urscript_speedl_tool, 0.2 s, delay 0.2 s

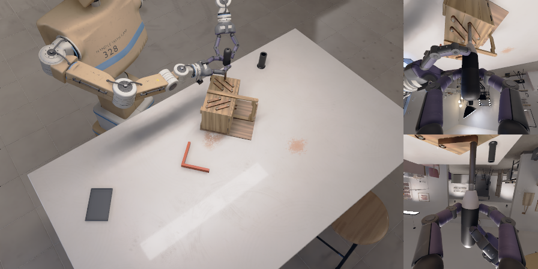R 115 1099 1109, 86 19 47, -48 0 88, 28, tips 0 -24 145, 0 21 145. L 119 1060 1115, 10 76 -64, 99 1 17, 28, tips 0 22 145, 0 -23 146. Base. Camera 2135, 0 84 55, 100 0 0

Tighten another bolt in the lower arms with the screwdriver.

speedl(in_tool([0.000, 0.000, 0.000, 0.00, 0.00, 0.00]), a=5) # right
rq_move(228) # right
set_thumb([0.000, 0.000, 0.000]) # right
set_index([0.000, 0.000, 0.000]) # right
speedl(in_tool([0.000, 0.000, 0.000, 0.00, 0.00, 0.00]), a=5) # left
rq_move(229) # left
set_thumb([0.000, 0.000, 0.000]) # left
set_index([0.000, 0.000, 0.000]) # left
set_base([0.000, 0.000, 0.00])
